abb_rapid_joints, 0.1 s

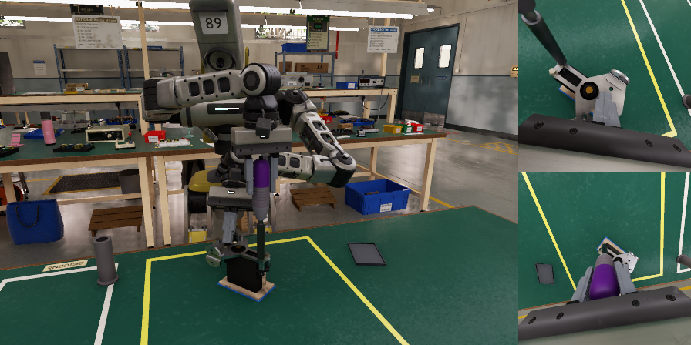R joints 100 -10 -89 42 -83 97 42, 529 57 1016, 1 -1 -100, 17 -99 1, 36. L joints 56 19 -75 111 -153 88 65, 453 -13 865, 57 -17 -80, -28 -96 0, 0. Torso joints 381. Base. Camera 1174 -16 1234, -95 10 -28, 11 99 -1
T_ROB_R: MoveAbsJ [100.2,-9.5,-89.1,41.9,-83.5,96.7,41.9], vmax, fine, tool0;
T_ROB_R: g_MoveTo 35.6;
T_ROB_L: MoveAbsJ [56.1,19.2,-75.3,111.3,-152.7,87.9,65.1], vmax, fine, tool0;
T_ROB_L: g_MoveTo 0.0;
Set_torso [380.5];
Set_base [0.0,0.0,0.0];

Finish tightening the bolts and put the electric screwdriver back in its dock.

T_ROB_R: MoveAbsJ [99.7,-9.7,-89.0,41.3,-83.2,96.3,41.4], vmax, fine, tool0;
T_ROB_R: g_MoveTo 25.9;
T_ROB_L: MoveAbsJ [55.8,19.2,-75.6,110.2,-152.3,87.6,64.8], vmax, fine, tool0;
